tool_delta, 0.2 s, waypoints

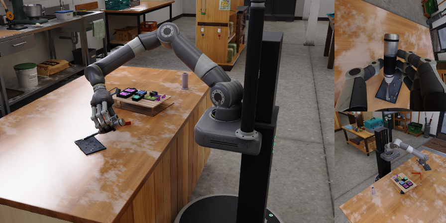R -276 665 1397, 28 73 -62, -43 -49 -76, 27, tips 0 -27 175, 30 24 177, 0 23 177, -30 23 177. Base. Camera 751, -1 39 92, 100 2 0

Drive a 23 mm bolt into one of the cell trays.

R497483487509510487485t500525490i500486495m500486495r500485494 B500500500
